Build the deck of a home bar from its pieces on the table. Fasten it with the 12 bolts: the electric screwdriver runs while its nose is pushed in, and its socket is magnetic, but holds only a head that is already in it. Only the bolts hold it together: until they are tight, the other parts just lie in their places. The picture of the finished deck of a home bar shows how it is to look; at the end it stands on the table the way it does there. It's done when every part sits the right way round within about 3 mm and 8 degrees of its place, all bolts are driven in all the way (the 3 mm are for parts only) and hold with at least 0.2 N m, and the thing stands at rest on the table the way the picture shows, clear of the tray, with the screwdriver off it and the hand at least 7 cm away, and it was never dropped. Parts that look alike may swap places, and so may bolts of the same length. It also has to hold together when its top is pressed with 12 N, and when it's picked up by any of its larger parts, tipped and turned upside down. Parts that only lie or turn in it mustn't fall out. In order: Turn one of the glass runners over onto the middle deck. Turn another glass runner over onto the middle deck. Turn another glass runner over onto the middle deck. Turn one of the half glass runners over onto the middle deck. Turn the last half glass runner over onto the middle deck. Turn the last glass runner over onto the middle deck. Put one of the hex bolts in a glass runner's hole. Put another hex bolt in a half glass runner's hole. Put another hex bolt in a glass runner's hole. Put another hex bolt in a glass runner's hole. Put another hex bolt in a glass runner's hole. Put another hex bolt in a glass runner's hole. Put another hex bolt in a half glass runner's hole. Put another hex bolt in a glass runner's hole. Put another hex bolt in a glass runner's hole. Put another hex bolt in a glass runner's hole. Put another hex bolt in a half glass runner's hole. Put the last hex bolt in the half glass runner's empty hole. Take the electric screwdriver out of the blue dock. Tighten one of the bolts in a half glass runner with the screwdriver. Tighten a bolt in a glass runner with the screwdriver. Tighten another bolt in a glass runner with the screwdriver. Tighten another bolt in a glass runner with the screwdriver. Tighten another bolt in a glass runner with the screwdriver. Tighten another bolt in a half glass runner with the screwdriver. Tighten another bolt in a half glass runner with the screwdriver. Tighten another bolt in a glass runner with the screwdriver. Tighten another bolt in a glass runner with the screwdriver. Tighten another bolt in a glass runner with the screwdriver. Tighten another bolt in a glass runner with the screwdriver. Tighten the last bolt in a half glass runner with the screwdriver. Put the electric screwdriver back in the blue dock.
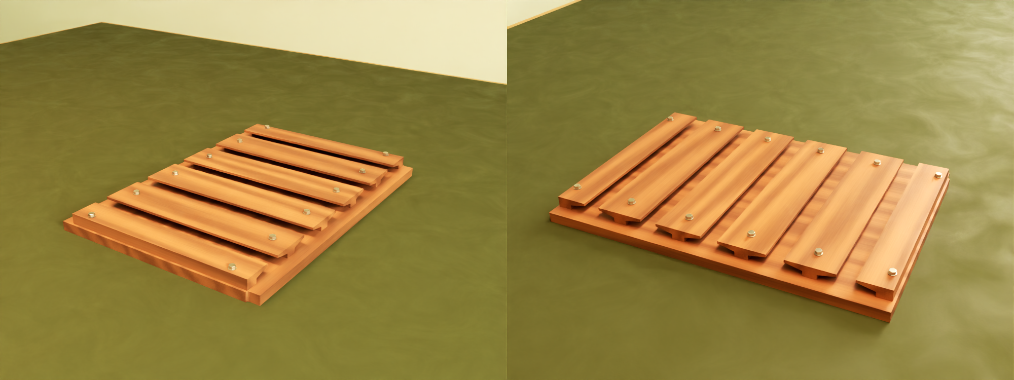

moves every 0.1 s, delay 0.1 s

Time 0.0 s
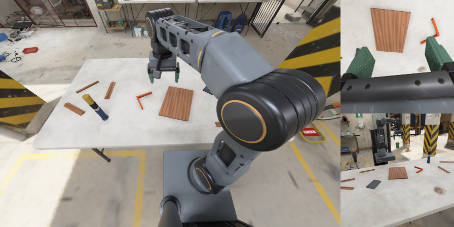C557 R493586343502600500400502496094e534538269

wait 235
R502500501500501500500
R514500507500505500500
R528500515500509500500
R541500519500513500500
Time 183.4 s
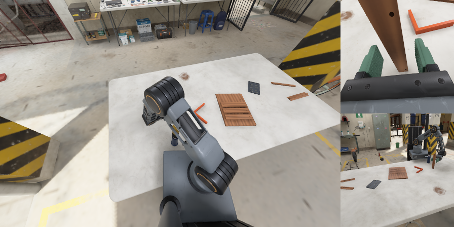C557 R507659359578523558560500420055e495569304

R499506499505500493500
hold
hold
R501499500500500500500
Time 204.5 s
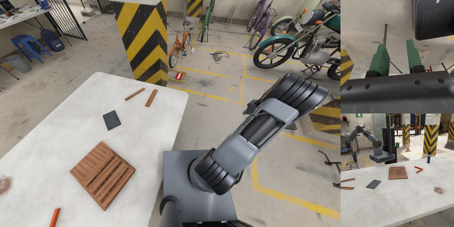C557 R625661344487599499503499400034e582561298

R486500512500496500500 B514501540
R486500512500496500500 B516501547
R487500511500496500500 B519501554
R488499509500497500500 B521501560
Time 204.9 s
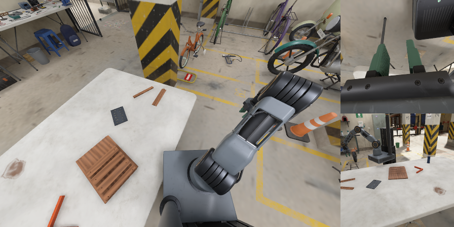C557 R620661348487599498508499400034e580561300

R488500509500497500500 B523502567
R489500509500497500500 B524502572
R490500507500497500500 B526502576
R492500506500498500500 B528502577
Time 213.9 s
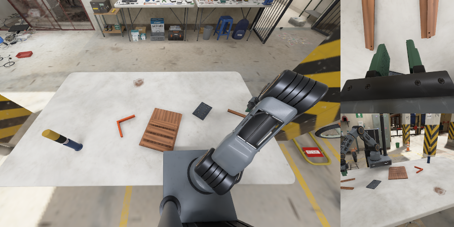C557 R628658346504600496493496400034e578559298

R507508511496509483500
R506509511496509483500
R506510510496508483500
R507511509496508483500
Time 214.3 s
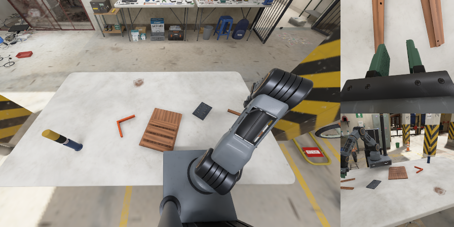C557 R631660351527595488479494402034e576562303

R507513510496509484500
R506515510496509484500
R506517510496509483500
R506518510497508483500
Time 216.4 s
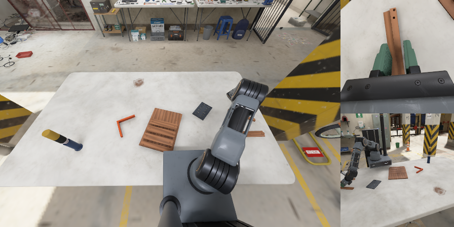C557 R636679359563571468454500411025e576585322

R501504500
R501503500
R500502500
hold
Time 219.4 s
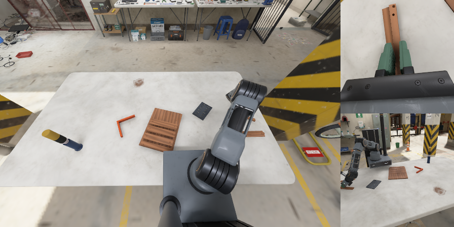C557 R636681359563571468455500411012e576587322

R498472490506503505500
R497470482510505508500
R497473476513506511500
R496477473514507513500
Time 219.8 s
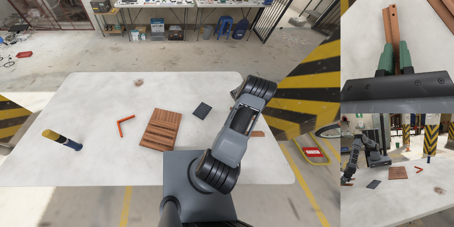C557 R636672355557577472451504413012e576576316

R496482473514507513500
R496484474514507513500
R496486474514507512500
R496488475514507512500
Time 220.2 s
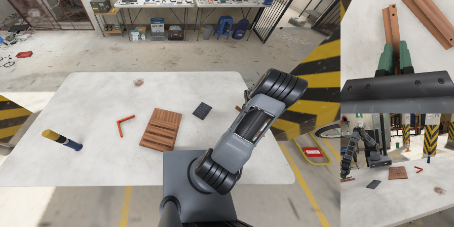C557 R634664344539591485442512420012e576561303

R495490475514507513500
R495490476514507513500
R495491475514507512500
R496493475514506512500
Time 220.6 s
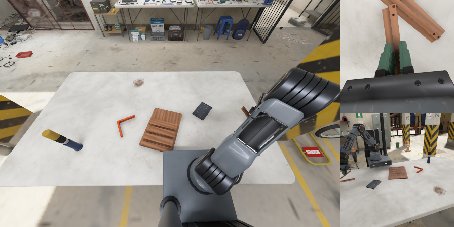C557 R632660333521598501431516429012e576553291

R496494475514506513500
R495494475514507513500
R494494475514507513500
R494494476514507513500
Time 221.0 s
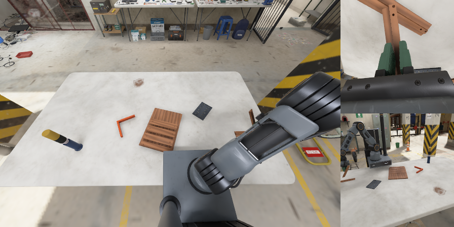C557 R630657323504598520422516439012e576549281

R495495477514506512500
R494497477514506512500
R493500477514507512500
R494502477514507512500
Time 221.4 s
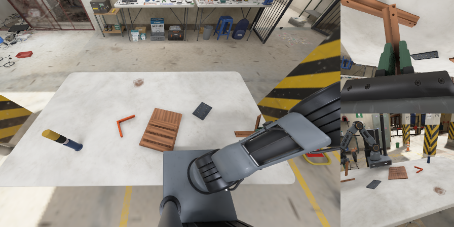C557 R628655314492592537415513449012e578548273

R494505477514507513500
R494508478514506513500
R494512481512506511500
R496515486509504507500
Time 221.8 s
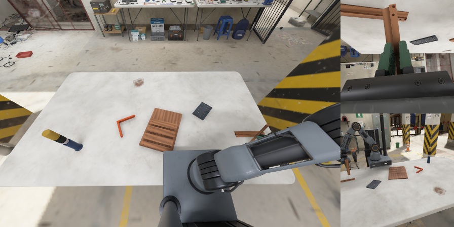C557 R625656305480580557408506460012e584551266

R497516492505502504500
R499513497502501502500
R500508499
hold
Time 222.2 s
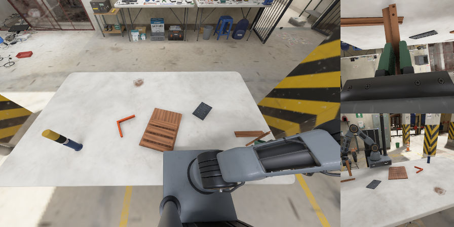C557 R623662300476571567406501465012e591555262

hold
R500500500
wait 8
R500502500
hold
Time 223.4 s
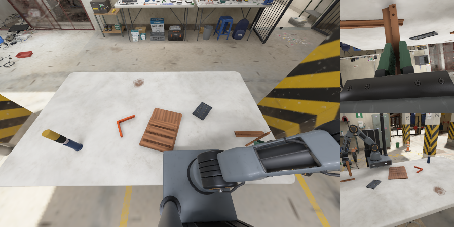C557 R623663300476571566406501465012e592556262

R500503500
hold
R500502500
R500502500
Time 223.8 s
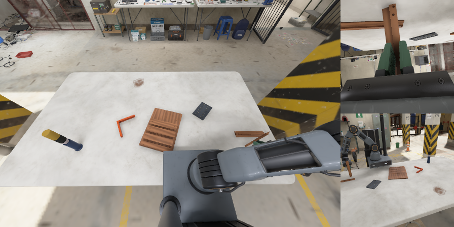C557 R623664300476571566406501465012e592556263

R500503500
R500500500
hold
hold
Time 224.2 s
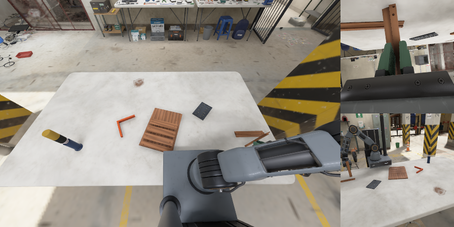C557 R623665300476571567406501465012e593557263

hold
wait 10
R500500500500500500540
R500500500500500500540
R500500500500500500540
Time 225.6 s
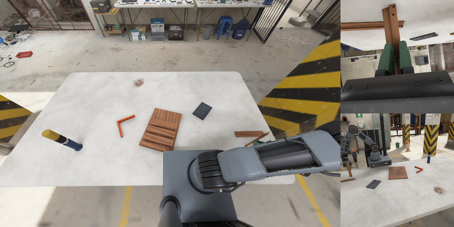C557 R623665300476571566406501465012e593557263

R500500500500500501540
R500500500500500500539
R500500500500500500500
hold
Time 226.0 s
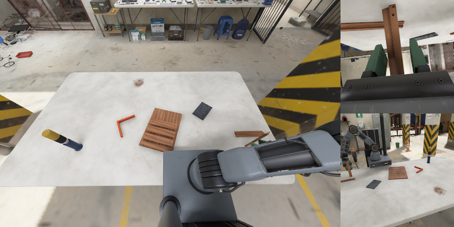C557 R623665300476571566406501465048e593557263

hold
hold
hold
R500496499
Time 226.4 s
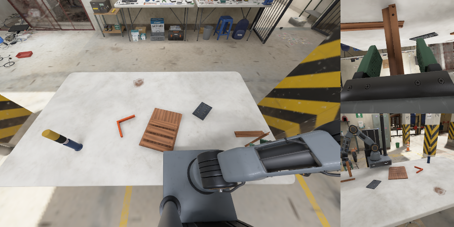C557 R623665300476571566406501465064e593557263

R501483498498500499500
R502472496495500498500
R501469496489500496500
R501473497484500495500
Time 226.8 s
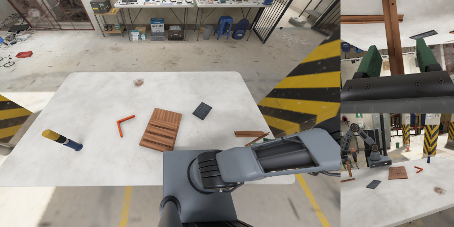C557 R624657298478574563406501466064e588553262

R500477499482500494500
R500481500482500493500
R501484501481500493500
R501486501481500494500
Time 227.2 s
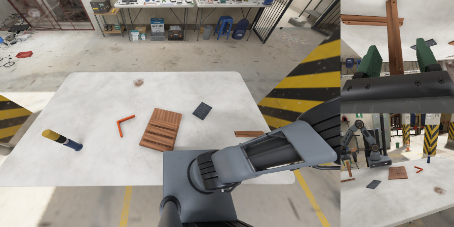C557 R624648298486590541406501465064e574544265

R501489502481500494500
R500492502482500494500
R499494503482500494500
R499496503482500493500
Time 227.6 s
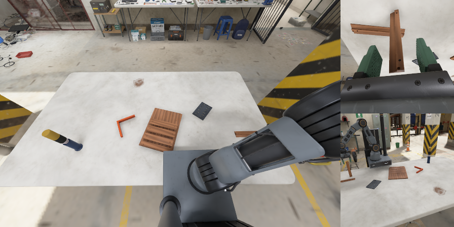C557 R624644298494599516406500465064e566542267

R499499504482500493500
R499501504481500494500
R499502504481500494500
R499503503482500493500
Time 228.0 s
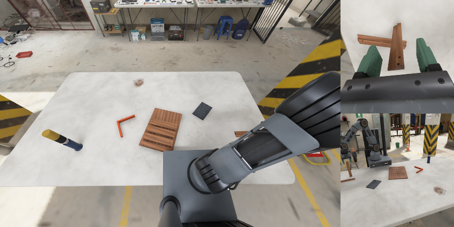C557 R624643299503600492406500465064e564541271

R499504502482500493500
R499505501481501494500
R500506500481501494500
R500506500482500493500
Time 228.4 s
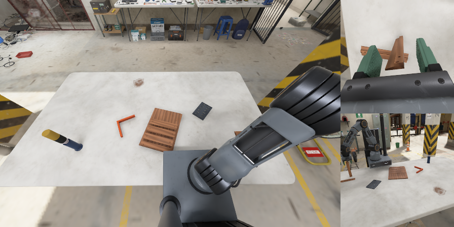C557 R624645300514592463406500465064e566544278

R500507501482500493500
R500508501482500494500
R500509501482500494500
R500510501482500494500
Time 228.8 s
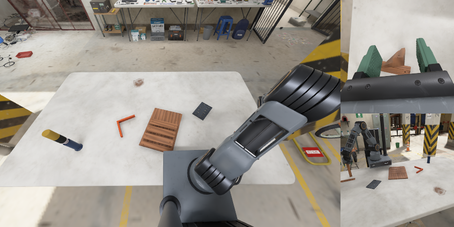C557 R624648301522578441406500465064e570548287

R500511502482500493500
R500512502481500493500
R499512502481500494500
R499513502482500494500
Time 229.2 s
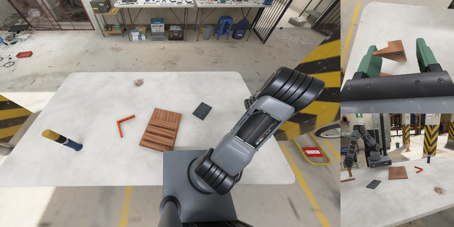C557 R624652302529557423406500465064e575557298

R499513502482500494500
R499513502482500494481
R499513502482500494500
R499512502483500494500
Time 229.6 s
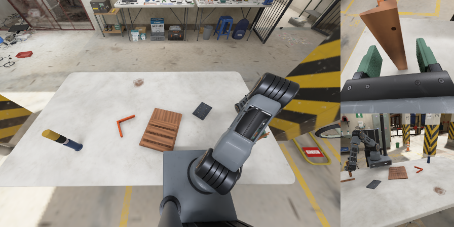C557 R624657303533532411406500465064e579569309

R500510502486500495500
R500507501490500496500
R500504501494500498500
hold
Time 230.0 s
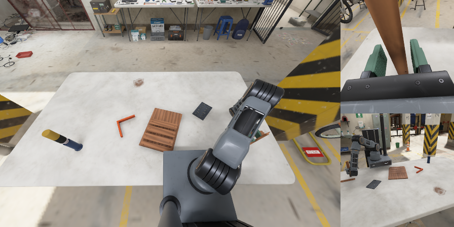C557 R624661303535513407406500465045e582581315

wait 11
R500500500500500500476
hold
hold
hold
hold
